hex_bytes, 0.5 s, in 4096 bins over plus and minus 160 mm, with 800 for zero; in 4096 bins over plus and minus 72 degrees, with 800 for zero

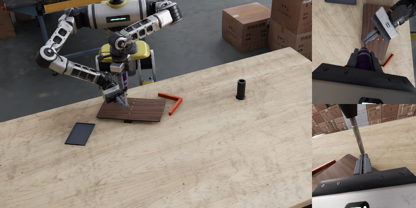R -212 1058 1448, 56 23 -80, -82 0 -57, 2. L -207 929 1439, 0 100 0, 34 0 94, 33. Base. Camera 1139, -4 59 81, 100 7 0

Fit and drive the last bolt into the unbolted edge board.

82280A809800800800FF7800800800800800800DC5800800800
